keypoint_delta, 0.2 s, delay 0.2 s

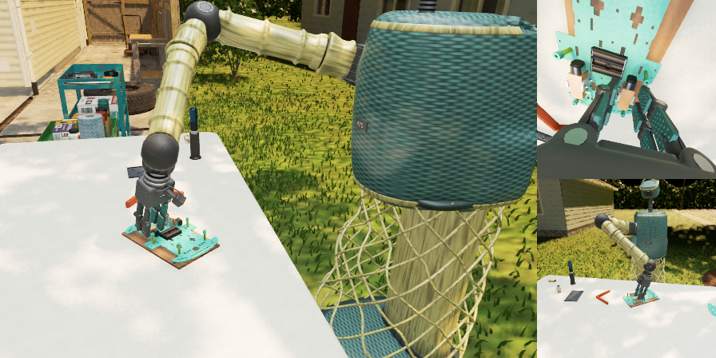R -297 544 939, -24 95 21, -64 1 -77, 32. Base. Camera 599, 1 40 92, 100 -3 0

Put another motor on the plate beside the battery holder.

R503473498508499514492501491 B500500500
